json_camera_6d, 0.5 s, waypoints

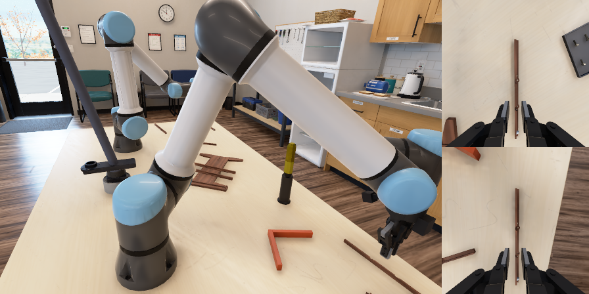R 419 248 610, -4 93 37, 88 -15 45, 20. L -135 -88 1417, -3 93 37, 22 -35 91, 20. Camera 521, 3 -93 -37
{"right": {"position": [0.419, 0.248, 0.610], "rotation": [-0.472, -0.346, 0.811, 0.881, -0.145, 0.451], "gripper": 0.020}, "left": {"position": [-0.135, -0.088, 1.417], "rotation": [-0.976, -0.107, 0.192, 0.217, -0.352, 0.910], "gripper": 0.020}}

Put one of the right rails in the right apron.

{"right": {"position": [0.420, 0.252, 0.612], "rotation": [-0.471, -0.341, 0.814, 0.882, -0.146, 0.449], "gripper": 0.020}, "left": {"position": [-0.135, -0.088, 1.417], "rotation": [-0.976, -0.107, 0.191, 0.217, -0.352, 0.910], "gripper": 0.020}}
